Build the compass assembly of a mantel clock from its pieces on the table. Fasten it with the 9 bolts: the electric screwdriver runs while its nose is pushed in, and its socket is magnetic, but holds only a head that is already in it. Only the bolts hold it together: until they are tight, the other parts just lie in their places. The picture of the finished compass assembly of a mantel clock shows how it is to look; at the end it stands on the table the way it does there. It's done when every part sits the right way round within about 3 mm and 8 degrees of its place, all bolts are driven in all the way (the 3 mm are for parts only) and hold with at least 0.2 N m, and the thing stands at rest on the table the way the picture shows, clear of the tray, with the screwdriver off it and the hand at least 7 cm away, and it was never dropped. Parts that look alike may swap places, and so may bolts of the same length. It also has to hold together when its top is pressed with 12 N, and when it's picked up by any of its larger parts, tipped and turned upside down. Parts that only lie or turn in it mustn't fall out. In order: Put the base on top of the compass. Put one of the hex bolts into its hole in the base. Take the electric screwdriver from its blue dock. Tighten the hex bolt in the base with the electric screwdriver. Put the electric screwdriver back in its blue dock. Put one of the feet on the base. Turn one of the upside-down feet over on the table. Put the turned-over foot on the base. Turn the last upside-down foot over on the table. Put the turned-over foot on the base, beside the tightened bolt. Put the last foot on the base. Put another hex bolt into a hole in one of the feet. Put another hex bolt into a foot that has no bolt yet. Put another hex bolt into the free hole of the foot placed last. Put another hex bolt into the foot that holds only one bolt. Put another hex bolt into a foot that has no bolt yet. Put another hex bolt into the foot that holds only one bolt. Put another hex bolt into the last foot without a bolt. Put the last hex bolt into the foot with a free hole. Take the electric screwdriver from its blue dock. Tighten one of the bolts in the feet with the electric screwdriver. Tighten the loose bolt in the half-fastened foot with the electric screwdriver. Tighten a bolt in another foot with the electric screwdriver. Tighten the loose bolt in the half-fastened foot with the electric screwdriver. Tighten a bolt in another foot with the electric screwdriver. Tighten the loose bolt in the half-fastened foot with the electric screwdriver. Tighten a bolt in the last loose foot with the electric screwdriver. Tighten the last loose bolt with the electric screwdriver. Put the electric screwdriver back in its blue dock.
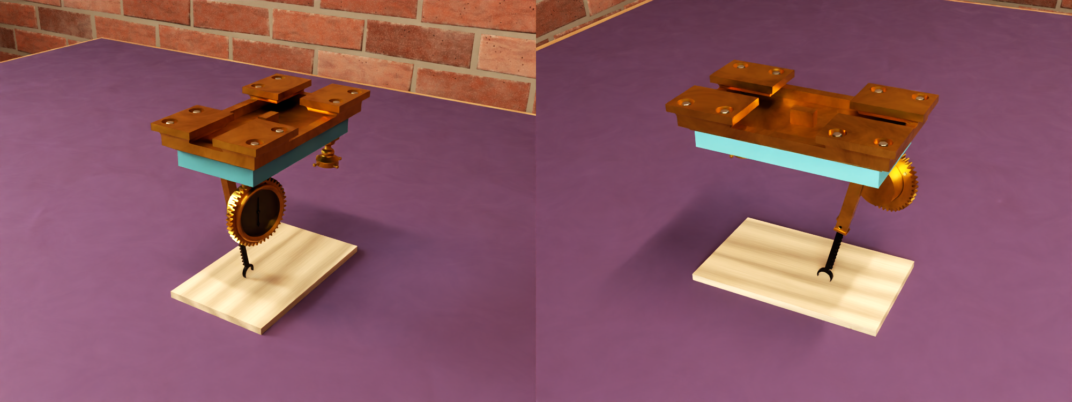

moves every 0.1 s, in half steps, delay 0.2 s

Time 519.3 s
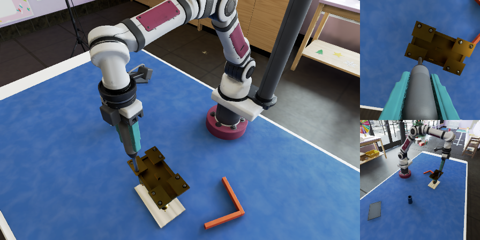C547 R470610332500600498579499439033

hold
hold
R500506500
R500508500
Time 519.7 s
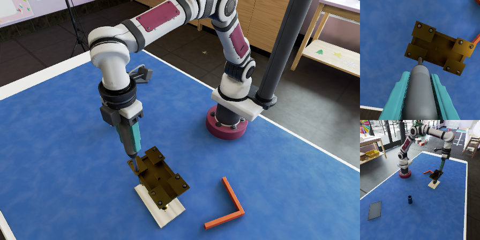C547 R470610332500600498579499439033

hold
hold
R500508500
hold
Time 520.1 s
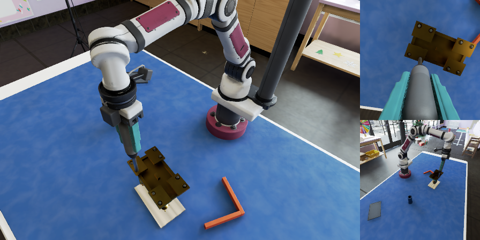C547 R470611332500600498579499439033

hold
hold
hold
hold
